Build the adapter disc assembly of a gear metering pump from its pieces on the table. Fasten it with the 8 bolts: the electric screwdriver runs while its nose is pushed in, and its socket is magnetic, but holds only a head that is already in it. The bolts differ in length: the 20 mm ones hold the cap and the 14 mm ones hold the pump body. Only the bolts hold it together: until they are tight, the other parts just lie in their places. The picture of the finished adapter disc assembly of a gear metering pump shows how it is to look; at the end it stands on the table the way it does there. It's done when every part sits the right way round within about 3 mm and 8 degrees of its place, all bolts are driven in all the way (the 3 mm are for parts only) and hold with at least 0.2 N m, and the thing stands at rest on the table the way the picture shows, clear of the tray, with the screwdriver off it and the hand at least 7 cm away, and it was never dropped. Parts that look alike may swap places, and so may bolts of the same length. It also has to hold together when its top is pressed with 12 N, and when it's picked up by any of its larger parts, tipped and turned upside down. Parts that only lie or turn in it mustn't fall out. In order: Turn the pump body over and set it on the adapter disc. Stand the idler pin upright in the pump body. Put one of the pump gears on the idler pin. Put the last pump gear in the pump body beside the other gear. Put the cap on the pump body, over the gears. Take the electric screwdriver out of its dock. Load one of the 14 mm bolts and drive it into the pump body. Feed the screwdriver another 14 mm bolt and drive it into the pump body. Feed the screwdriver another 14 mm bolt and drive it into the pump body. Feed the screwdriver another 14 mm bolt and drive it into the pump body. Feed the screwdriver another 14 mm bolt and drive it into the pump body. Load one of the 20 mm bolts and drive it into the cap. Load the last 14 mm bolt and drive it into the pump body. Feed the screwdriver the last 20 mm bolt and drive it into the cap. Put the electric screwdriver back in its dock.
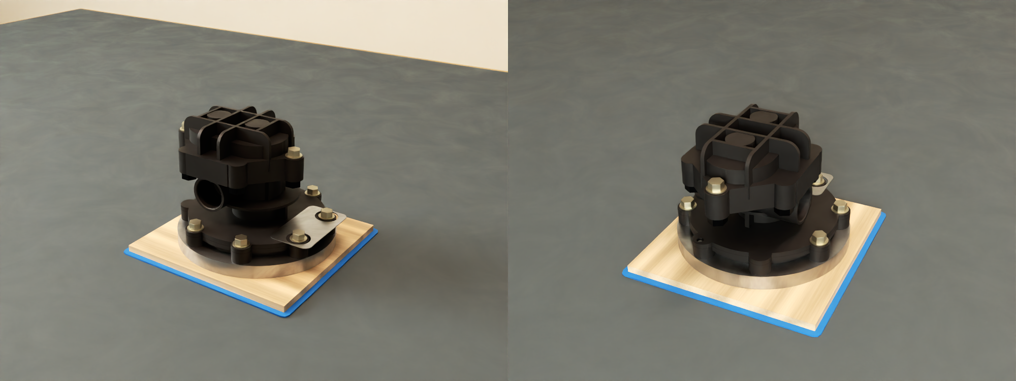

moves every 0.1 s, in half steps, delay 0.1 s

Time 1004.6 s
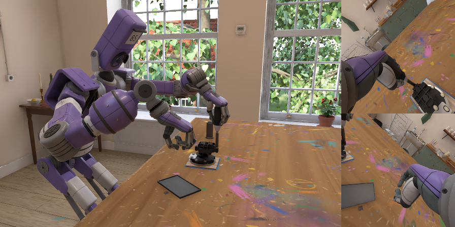C513 R508576450501600500599499490000t518536607i518558608m506543574r490540566e419564441 L553574529506600501419504559021t515471624i523434625m506438625r490457556e518549615

Li498521493
L500510500
hold
hold
L500510500t506468487i496520493
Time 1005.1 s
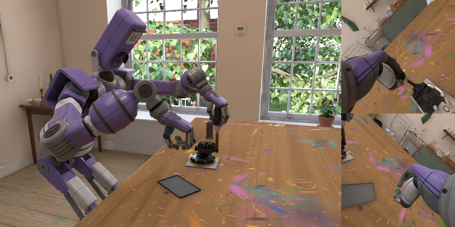C513 R508576450501600500599499490000t518536607i518558608m506543574r490540566e419564441 L553574529506600501419504559020t515471624i524434625m506437625r490457556e518550615

Lt506469487m500509496
hold
Li498520493
Lt504467486
Lm500509496e498524493
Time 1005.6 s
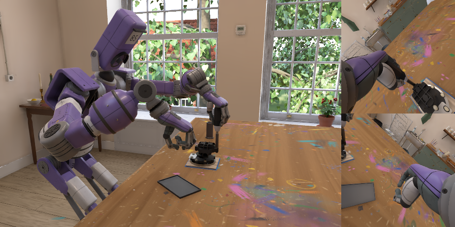C513 R508576450501600500599499490000t518536607i518558608m506543574r490540566e419564441 L553574529506600501419504559021t516471624i523433625m506438625r490457556e518550615

L500508500
L500510500
hold
L498510499i497521492m500508497
Lt494466485i498523491m500505498
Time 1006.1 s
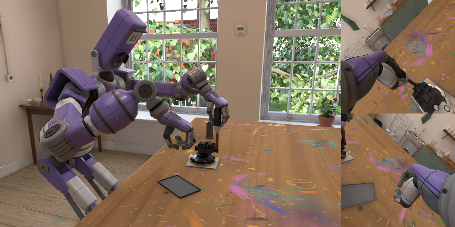C513 R508576451501600500599499490000t518536607i518558608m506543574r490540566e419564441 L553575530506600501419504558020t525471624i522432625m506441624r490457556e518552614

L497510495t492466485
Lm500509496
Lt502466485m500511496
Lt505466485i498522492m500512495
Le497524495
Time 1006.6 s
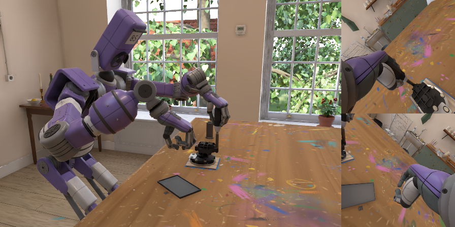C513 R508576450501600500599499490000t518536607i518558608m506543574r490540566e419564441 L553575529506600501419504559021t514470624i523433625m506437625r490457556e518553614

L499504502
L499496502t505467485
L500492500
L500492500t505467486
L500486500
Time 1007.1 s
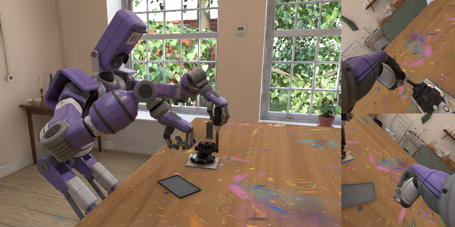C513 R508576450501600500599499490000t518536607i518558608m506543574r490540566e419564441 L553574529505600501419504559021t514470624i523433625m507437625r490457556e518555612

L499482502t505468486i498521492
Lt505468487i498521493m499511496
L500496500t505469487i497520493
hold
Lt506470488i497519493m500510496
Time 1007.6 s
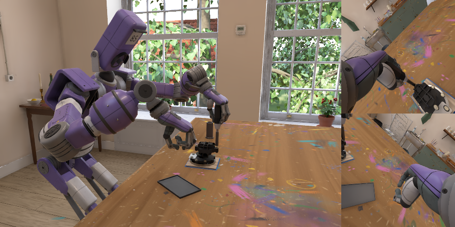C513 R508576450501600500599499490000t518536607i518558608m506543574r490540566e419564441 L553572530505600501419504559021t514470624i524433625m506437625r490457556e518554612

Lt506471488
hold
Lm499509496
hold
L500496500
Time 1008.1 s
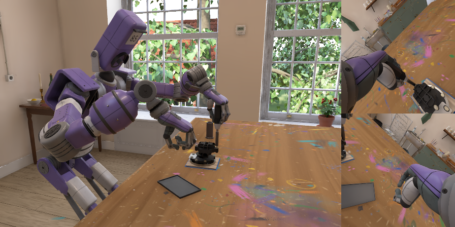C513 R508576450501600500599499490000t518536607i518558608m506543574r490540566e419564441 L553572529506600501419504559021t514471624i525433625m506437625r490457556e518553612

L499482502
L501464509500502500500t506470488m500510496
L503452530500504500500
L506448559500508500500i496520493
L506448578500510500500
